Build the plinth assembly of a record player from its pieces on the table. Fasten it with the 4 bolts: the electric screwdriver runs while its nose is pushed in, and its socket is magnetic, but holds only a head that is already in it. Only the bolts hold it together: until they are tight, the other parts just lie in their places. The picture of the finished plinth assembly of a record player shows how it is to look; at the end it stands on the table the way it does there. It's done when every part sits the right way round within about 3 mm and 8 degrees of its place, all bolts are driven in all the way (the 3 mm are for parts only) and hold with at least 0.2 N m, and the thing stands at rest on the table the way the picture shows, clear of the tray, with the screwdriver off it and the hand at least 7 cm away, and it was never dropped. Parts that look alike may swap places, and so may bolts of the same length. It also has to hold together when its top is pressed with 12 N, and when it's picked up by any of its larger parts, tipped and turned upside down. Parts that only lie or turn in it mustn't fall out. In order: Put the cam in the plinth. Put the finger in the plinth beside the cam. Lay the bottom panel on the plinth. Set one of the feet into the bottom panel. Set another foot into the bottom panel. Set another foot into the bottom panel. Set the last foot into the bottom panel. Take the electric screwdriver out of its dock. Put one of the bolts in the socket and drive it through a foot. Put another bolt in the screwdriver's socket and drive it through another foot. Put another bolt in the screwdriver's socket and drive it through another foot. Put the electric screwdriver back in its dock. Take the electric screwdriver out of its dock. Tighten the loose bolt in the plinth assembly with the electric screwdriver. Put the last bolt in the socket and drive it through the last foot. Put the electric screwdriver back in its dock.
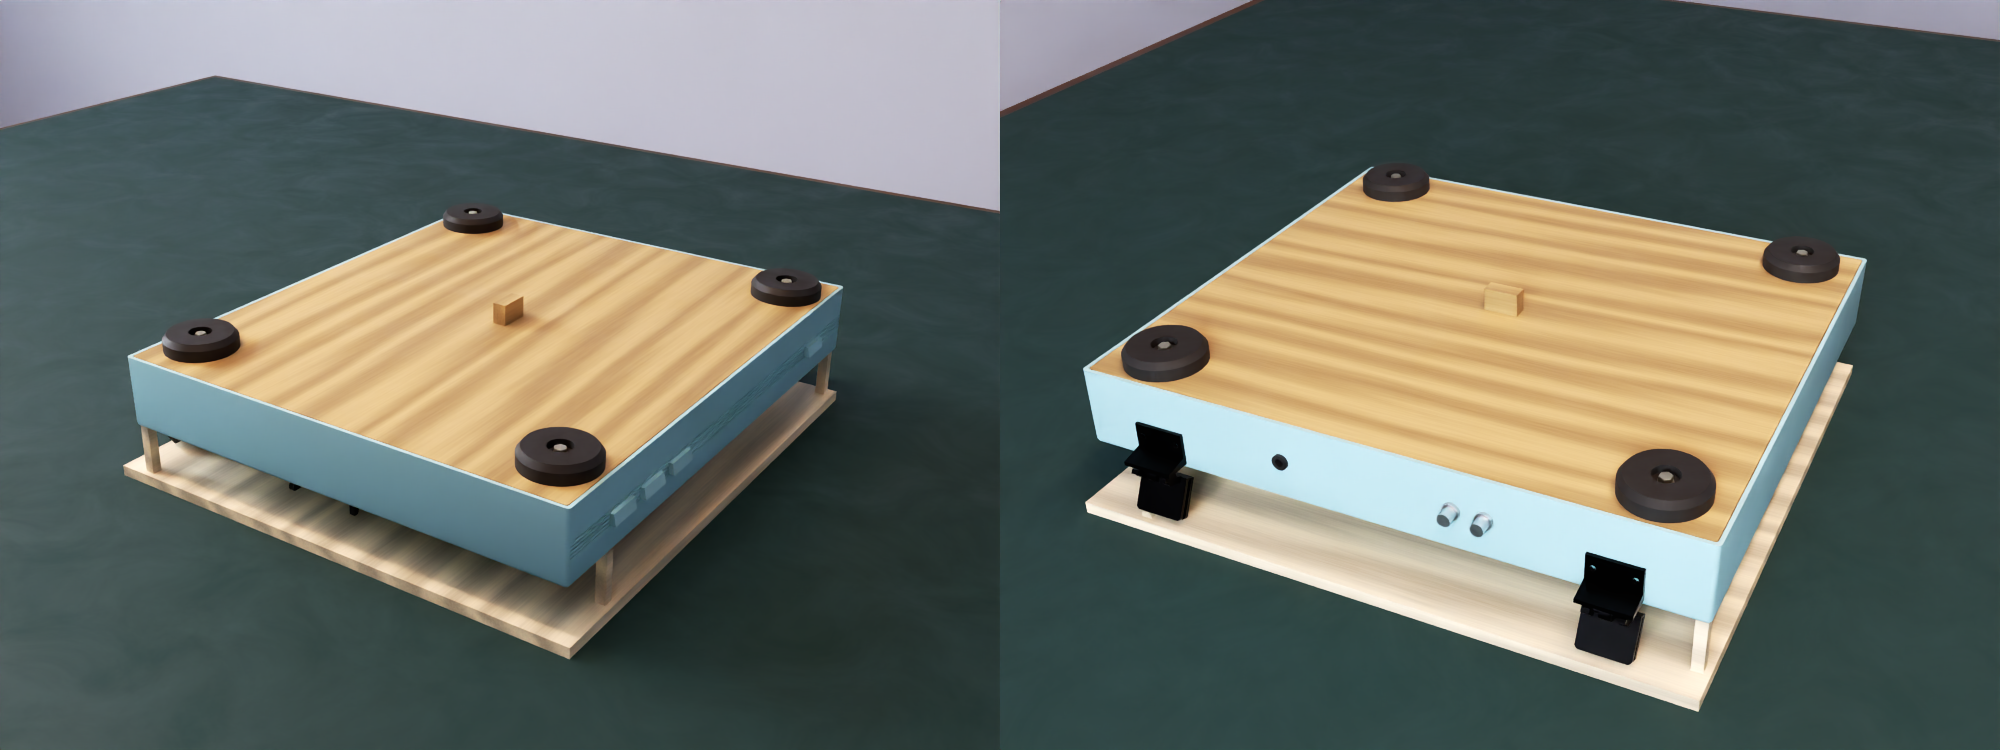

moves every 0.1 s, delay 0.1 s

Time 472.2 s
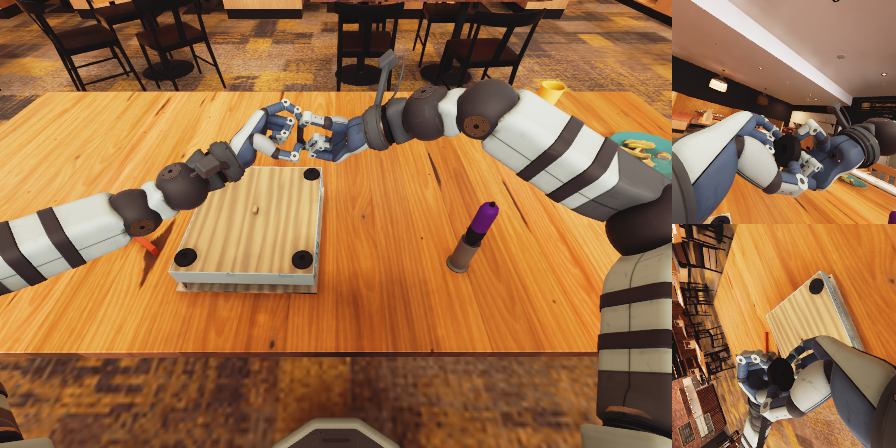C550 R488568349401484494483590540023t514515591i514563591m505538553r491536547e591561295 L491568350599515507499548412023t514485590i514437592m505463553r492464547e393569277 E500550

hold
hold
hold
hold
hold
hold
hold
hold
hold
hold
hold
hold
hold
Ri500495499
hold
hold
hold
Li501506498
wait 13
Rt500505499
hold
hold
hold
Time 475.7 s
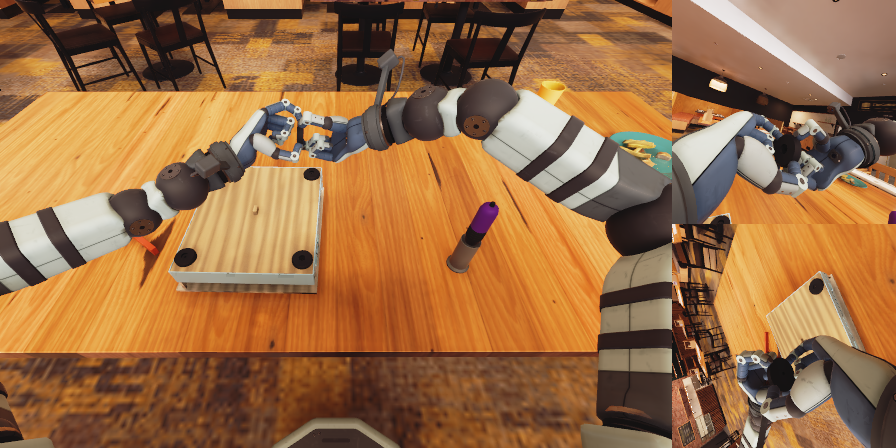C550 R488568349401484494483590540023t513515591i514563591m505538553r491536547e591561295 L491568350599515507499548412023t514485590i514437591m505463553r492464547e393569277 E500550

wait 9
Rt500503499i500497499
Rt500501500i500499500
Rt500499500i500501500
hold
Rt500499500i500501500
Rt500498500i500501500
Rt500496500i500503500
Rt499494500i499505500m500499503r500499503 Lt499496500
Rt499497500m500500505r500498505
Rm500500505r500498506
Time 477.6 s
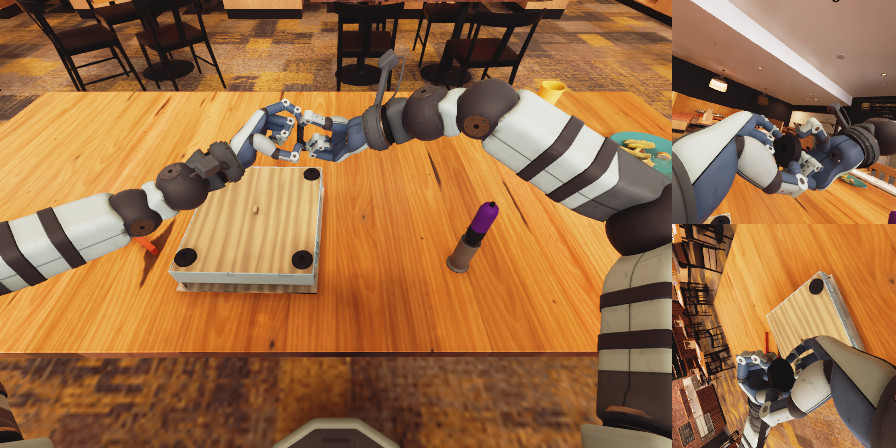C550 R488568349401484494483590540030t513510591i513567592m505538553r491536547e591561295 L491568350599515507499548412023t514485590i514437591m505463553r492464547e393569277 E500550

R502500499m500500505r500499505 Lt500496499
R510501500m500499504r500500504e504506499
R519503500m500499504 L499499499
R530503500502498498500 L493500500500500502500
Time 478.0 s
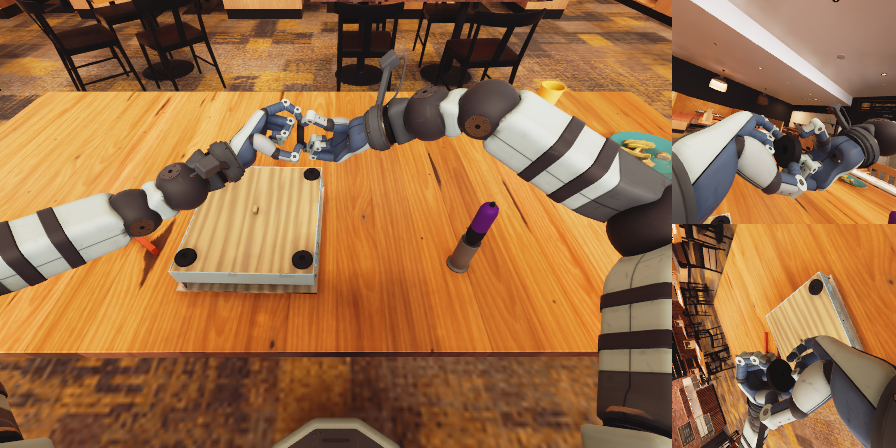C550 R489568350401484494483590540032t512509591i513570592m505537560r491534554e592562295 L491568350599515507499548412023t513485591i514437591m505463553r492464547e393569277 E500550

R536502499505496495500 L486501502499500505500
R534500497508494492500 L479506507498499509500
R528500496510492489500 L476513511497498514500t501496499
R524500495511491488500 L474517515497497517500
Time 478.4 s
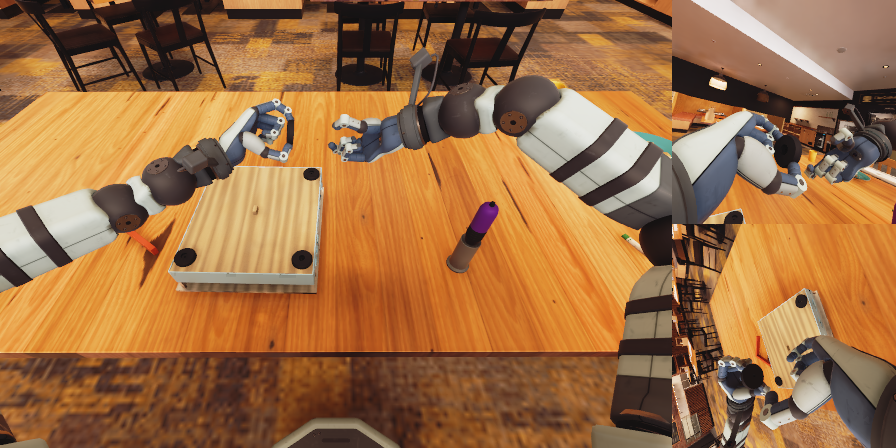C550 R502569349401491488487588545032t512509591i513570592m505537562r491534555e599561291 L486570352597522507496546411023t513485591i514437591m505463553r492464547e391567275 E500550

R523500495511491487500 L474517516497497519500
R524499494512491487500 L475517515497498519500
R523498493512491487500 L476516514497498519500
R523499493511491487500 L476517515496497519500
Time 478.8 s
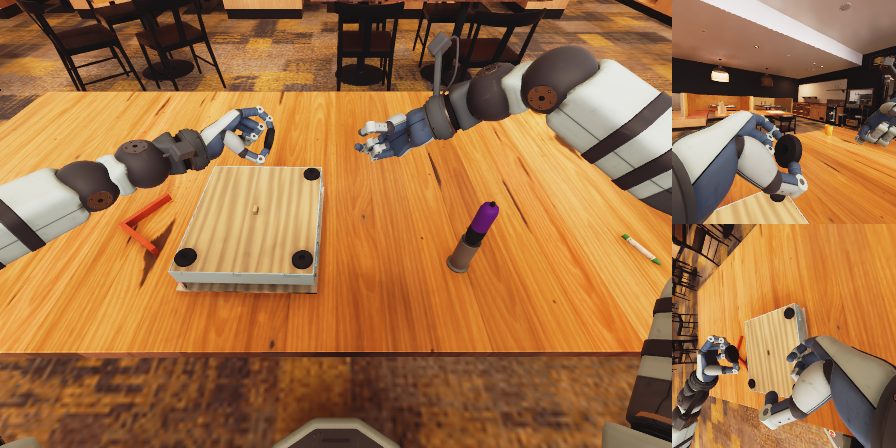C550 R513570347404512475496581558032t512509591i513570592m505537562r491534555e600552287 L474578358588547509488540409023t513485591i514437591m505463553r492464547e390562272 E500550

R522499493511491487500 L477517516496497519500i500505499
R521499494512491487500 L476518516497498519500
R521499494512490487500 L476518516497498519500e512490510
R521500493511490487500 L476518516497497519500
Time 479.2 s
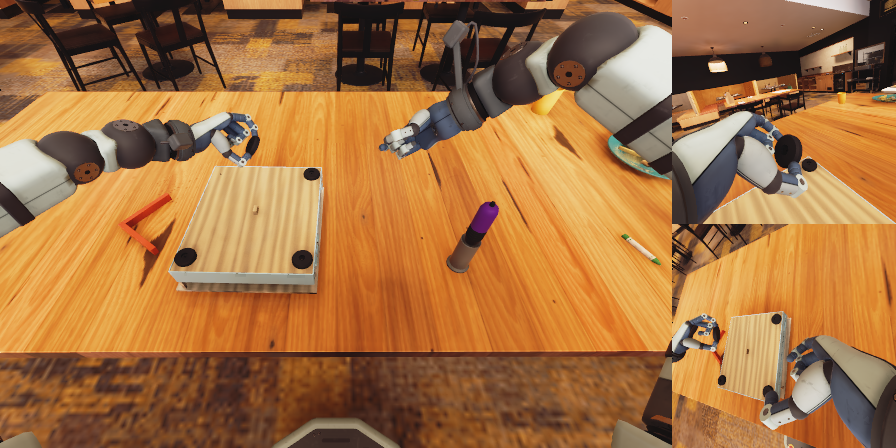C550 R522571345412535467502571571032t512509591i513570592m505537562r491534555e600544283 L463587366572569509482531407023t513485591i514437591m505463553r492464547e393556274 E500550

R522500493511491488500 L477518516497497519500
R522499493512491488500 L477518517497497519500t500495499
R523499493512491487500 L477518517497497519500
R522500492511491487500 L476519516497497519500
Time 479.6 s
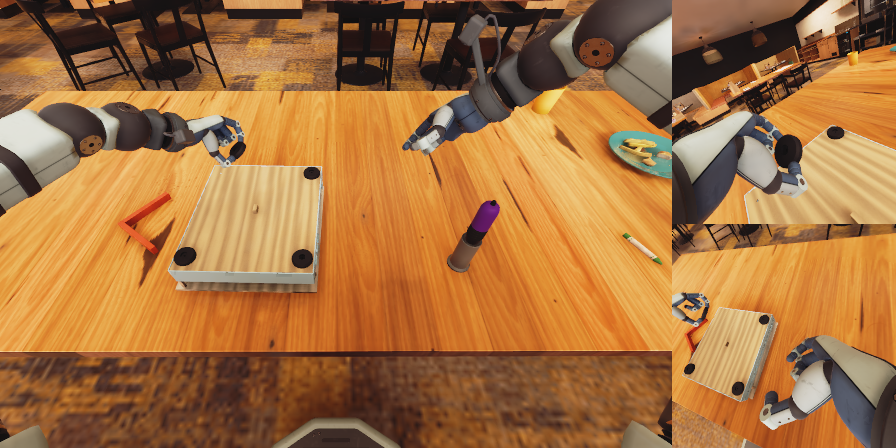C550 R532571342425555464503557582032t512509591i513570592m505537562r491534555e600537278 L453595373550586508478521405023t513485591i514437591m505463553r492464547e399551279 E500550

R522500492511491487500 L476519516496498519500
R522500493511491487500 L476520517496498519500
R522500493512491487500e505494491 L477520517497497519500
R522500492512491487500 L479519515498497517500
